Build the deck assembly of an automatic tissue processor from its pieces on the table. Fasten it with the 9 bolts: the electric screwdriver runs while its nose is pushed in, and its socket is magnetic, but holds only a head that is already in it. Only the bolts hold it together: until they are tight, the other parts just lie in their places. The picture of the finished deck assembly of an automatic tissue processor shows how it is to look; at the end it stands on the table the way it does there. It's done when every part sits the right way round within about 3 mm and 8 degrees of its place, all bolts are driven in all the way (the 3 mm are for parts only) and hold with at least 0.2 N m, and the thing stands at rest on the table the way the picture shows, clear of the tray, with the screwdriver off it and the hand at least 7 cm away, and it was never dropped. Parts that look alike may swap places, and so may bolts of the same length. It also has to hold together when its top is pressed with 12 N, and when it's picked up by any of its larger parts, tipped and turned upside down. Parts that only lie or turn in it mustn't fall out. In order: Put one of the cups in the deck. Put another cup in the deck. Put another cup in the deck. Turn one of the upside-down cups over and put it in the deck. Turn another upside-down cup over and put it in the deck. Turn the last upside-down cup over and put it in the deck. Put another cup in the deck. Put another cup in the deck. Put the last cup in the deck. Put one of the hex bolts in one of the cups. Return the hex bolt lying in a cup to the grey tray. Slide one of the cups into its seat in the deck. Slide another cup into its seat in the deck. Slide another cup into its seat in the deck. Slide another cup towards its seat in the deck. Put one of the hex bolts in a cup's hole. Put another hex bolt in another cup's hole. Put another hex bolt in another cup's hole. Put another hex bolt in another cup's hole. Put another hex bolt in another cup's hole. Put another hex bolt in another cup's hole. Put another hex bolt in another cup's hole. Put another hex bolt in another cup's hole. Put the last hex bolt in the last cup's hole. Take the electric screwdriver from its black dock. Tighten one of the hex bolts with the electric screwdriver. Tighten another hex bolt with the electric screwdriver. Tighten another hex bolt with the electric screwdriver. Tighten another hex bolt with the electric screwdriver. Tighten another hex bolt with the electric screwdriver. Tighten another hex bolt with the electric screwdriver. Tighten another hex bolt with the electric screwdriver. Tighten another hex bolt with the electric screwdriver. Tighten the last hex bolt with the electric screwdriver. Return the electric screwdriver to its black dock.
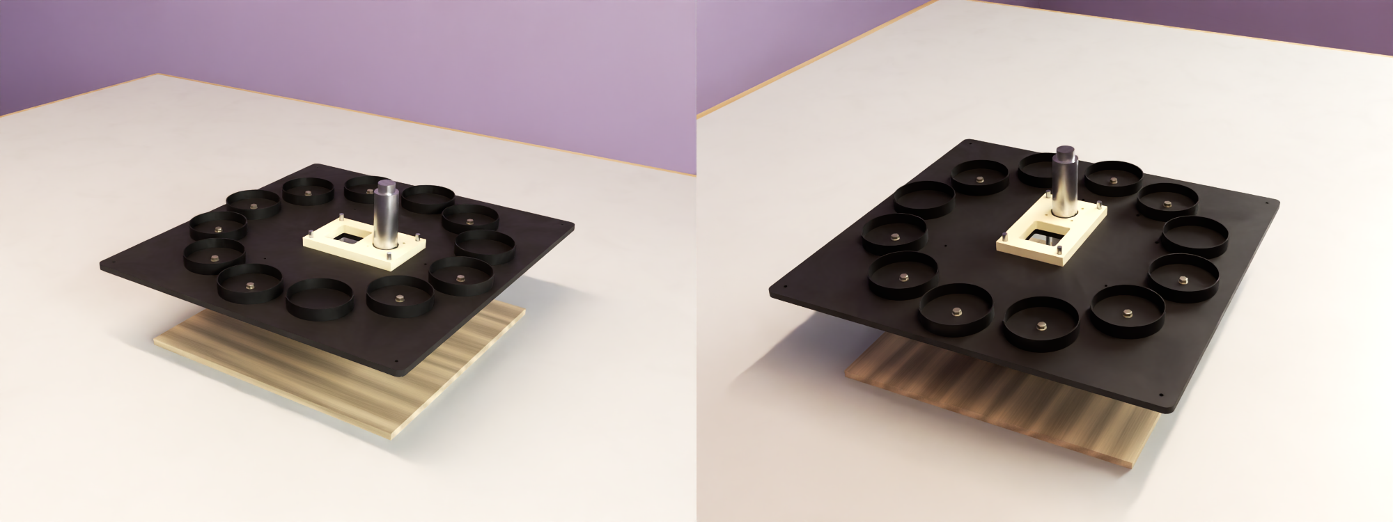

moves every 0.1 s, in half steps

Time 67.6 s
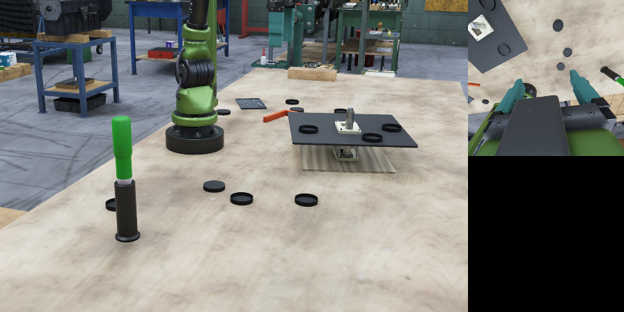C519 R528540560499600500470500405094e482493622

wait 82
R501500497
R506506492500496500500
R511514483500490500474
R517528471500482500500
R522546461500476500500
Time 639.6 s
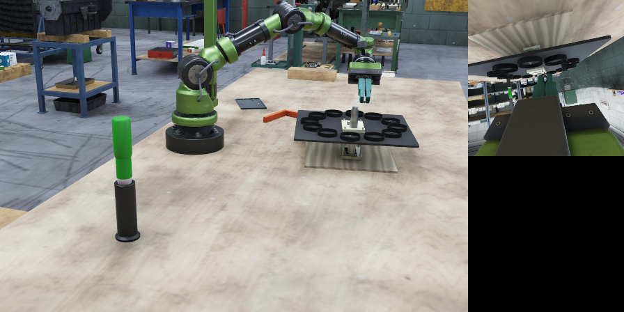C519 R598591644488557419599499486006e540534654

R473494558515488499500e484470495
R466500573518484498500
R459504584521482499500
R453508590523480500500
R449510592523480500500
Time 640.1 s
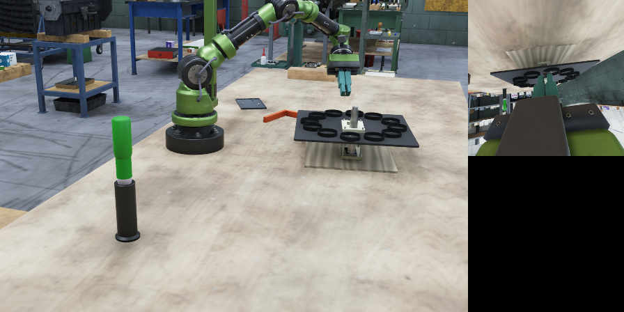C519 R586592667503572431600500503006e535526653

R446510590522480501500e489484498
R446510588522480503500
R446512584523482505500
R443512585523482505500
R441516581523480505500
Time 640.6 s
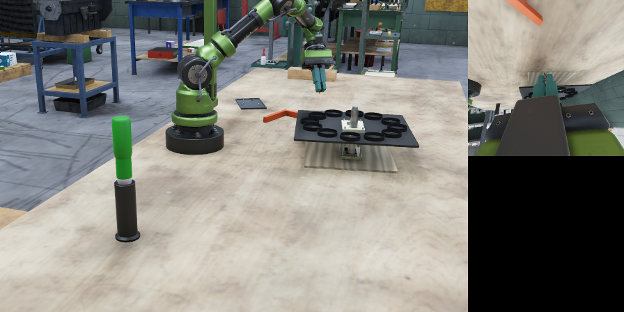C519 R571595691512585449598500522006e532522654

R443520579523480505500
R440522578522482507500e506510504
R438524578522482507500
R440526578522480507500
R440530578520480510500
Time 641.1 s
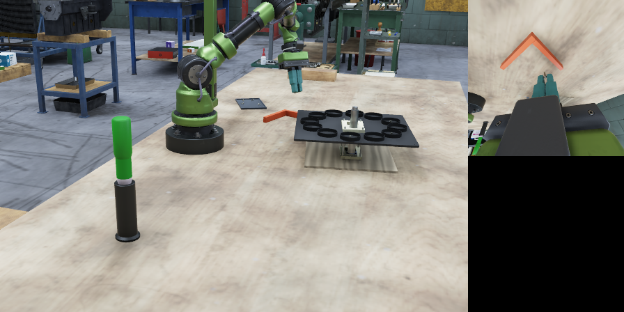C519 R556601710514594467592499538006e532524656

R437530576520480510500e511526520
R436528573520482510500
R434530571518482511500
R433534570518480511500
R433536570519480512500e510538528
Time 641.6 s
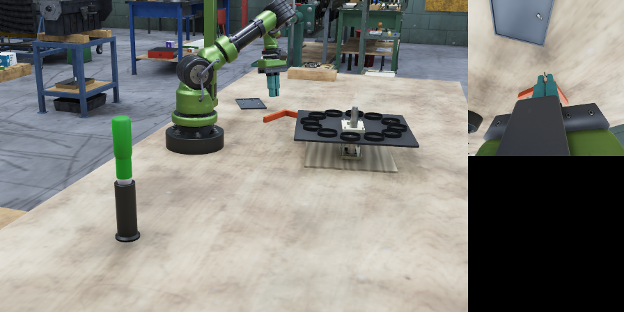C519 R536610733508599489583500556006e534531664

R434538567519482512500
R440536561517484511500
R444532553514484510500
R460528539510488509500e505534520
R477524525506494506500
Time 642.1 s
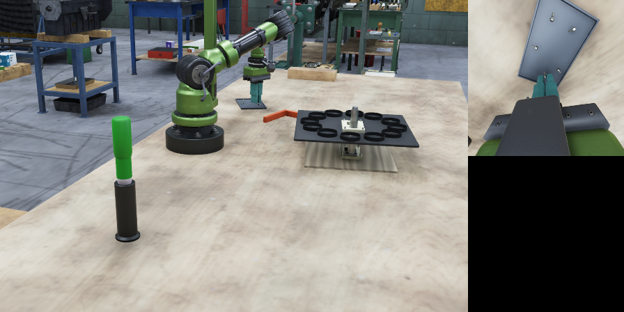C519 R522620747498600501574500567006e535542671

R489518512
R497514503503498501500
R501510497
R501508497
hold
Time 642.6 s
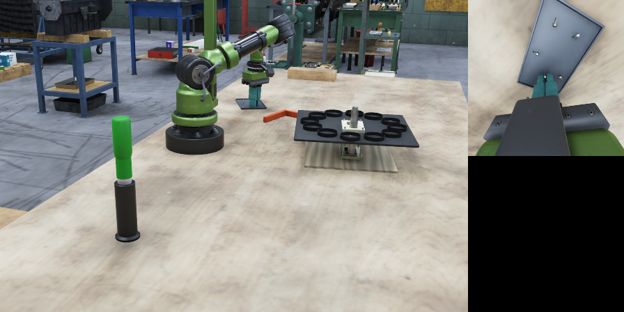C519 R521623747497600503574500568006e536544672

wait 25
R500500500500500500514
R500500500500500500509
hold
hold
hold
hold
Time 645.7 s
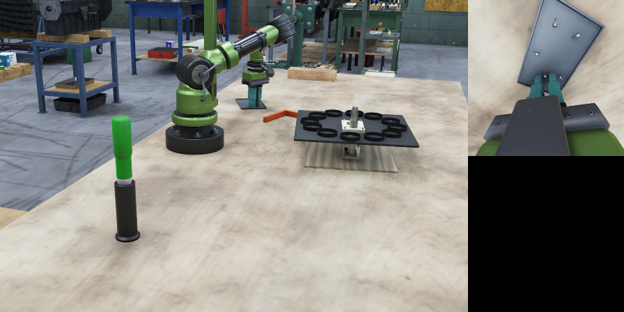C519 R521623748497600503574500568015e536544672

hold
R500496500
R502492499
R504488499500502500500
R510484492500508500500
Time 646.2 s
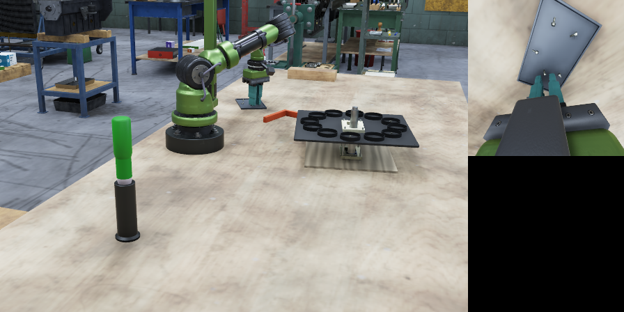C519 R522621747498600503575500567015e536543672

R524478477500518500500
R540472461498530501540
R556470447497540499540e518476443
R565468437499548498540
R570466434500554500540
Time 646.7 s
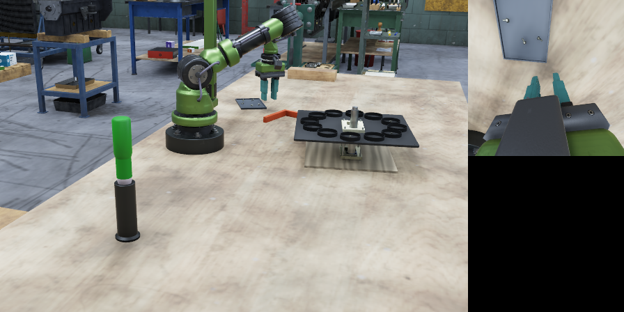C519 R536613734499600503593499536036e539537659

R570468432498554501539
R567470430498554501500e506478432
R566472429498554501500
R568476426498554501500
R565478425498554501500
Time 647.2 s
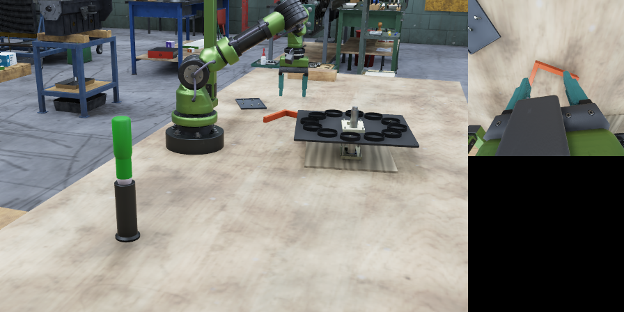C519 R553605716500600503599500490068e540530640

R563478424498554501500e494486441
R564480423498554501500
R563482419498554501500
R562482415498554501500
R562482415498556501500e488492451
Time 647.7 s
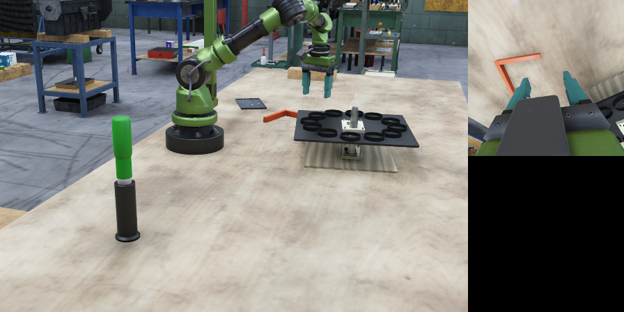C519 R572599692501600501577500437068e537526624

R560484416498556501500
R558486417500554500500
R556488415500554500500
R553488414498556501500
R551488415498556501500e492502471
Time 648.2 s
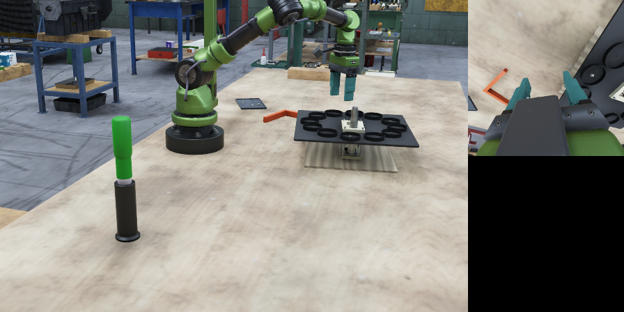C519 R586596670500600500539500408068e534524613

R551490415498554501500
R552494412500554500500
R550498411500556500500
R544502413500552500500
R536504426498544501500e502516482
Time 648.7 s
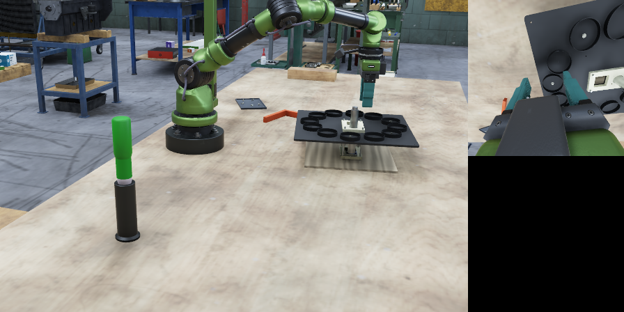C519 R600594644500600500483500401068e533526607

R527506442498534501500
R516508465500520500500
R507508485500508500500
R504504494
R502502499500500500500
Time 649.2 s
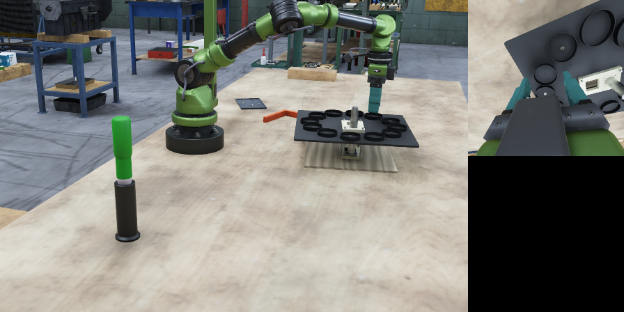C519 R603596637500600500470500405068e534528605

hold
hold
hold
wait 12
R500510500
R500520500
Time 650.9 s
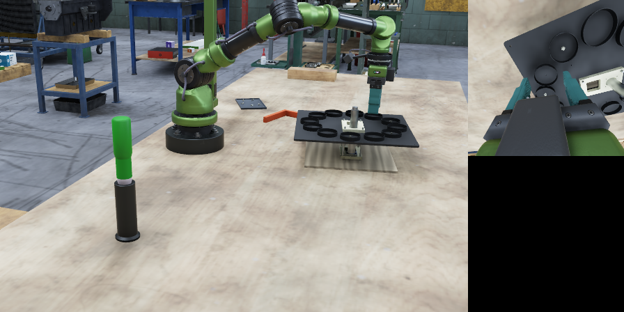C519 R603597638499600500470500405068e534529605

R500522500
R501520502
R501516502
R500510500
R500506500
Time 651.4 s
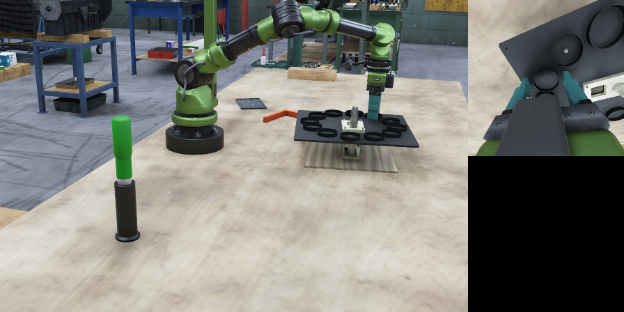C519 R603602638500600500470500405068e535531604

R500504500
hold
hold
R500500500500500500460
R500500500500500500460
R500500500500500500460
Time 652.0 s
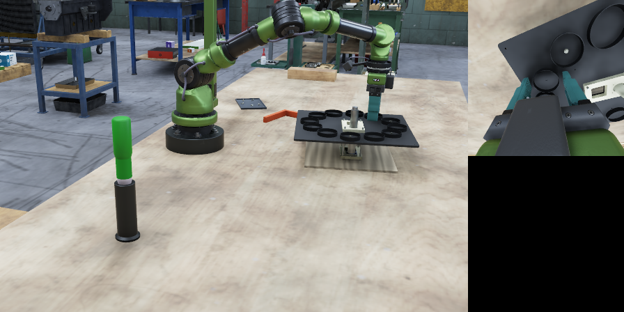C519 R603602638499600500470500405058e535531604

R500500500500500500460
R500500500500500500460
R500500500500500500490
R500500500500500500490
R500500500500500500490
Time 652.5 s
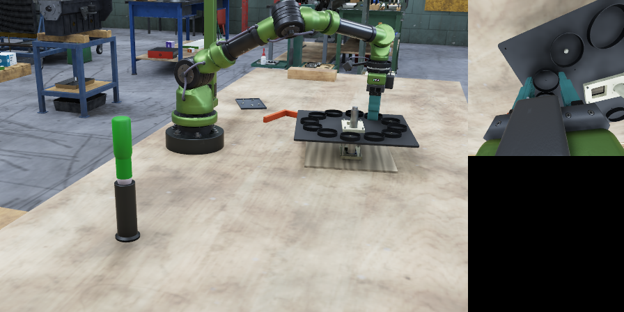C519 R603602638499600500470500405051e535531604

hold
hold
hold
hold
hold
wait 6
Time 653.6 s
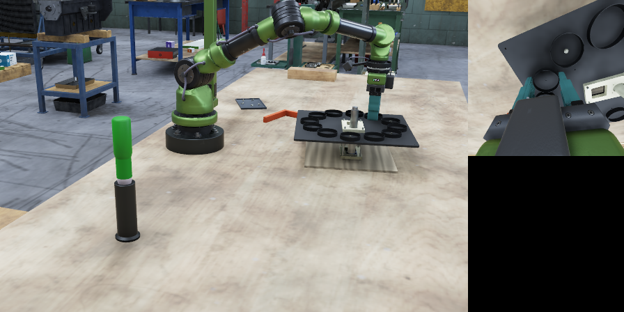C519 R603602638499600500470500405051e535531604

hold
hold
hold
hold
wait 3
R498500501
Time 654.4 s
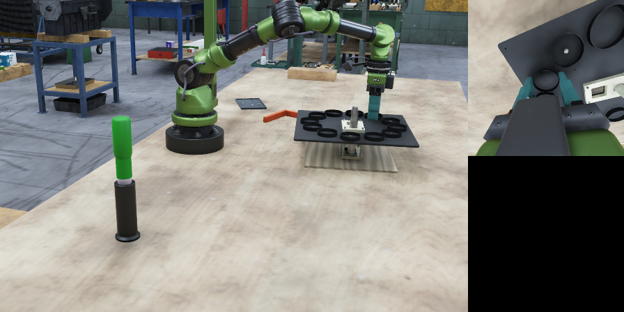C519 R603602638499600500470500405051e535531604

R497498503
R497498503
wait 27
R500500500500500500515
R500500500500500500512
hold
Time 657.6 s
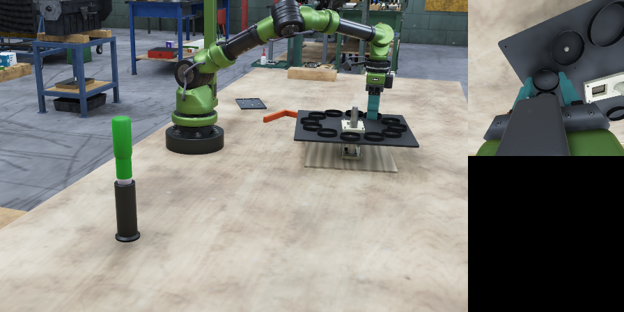C519 R603602638499600500470500405051e535531604

hold
hold
hold
R499498498
R499494498
R500488500
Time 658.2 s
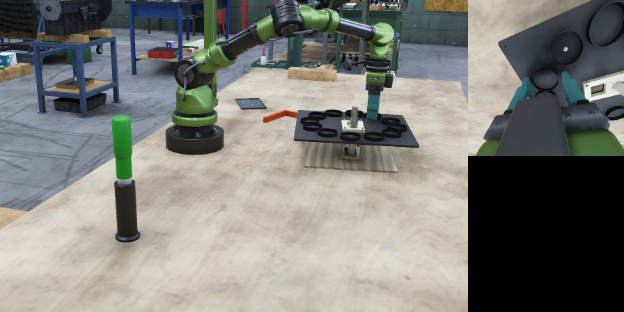C519 R603602638499600500470500405063e534530604

R502482499
R498478507
R493476517500496500500
R486480534500488500521
R478490554500482500500e500492513
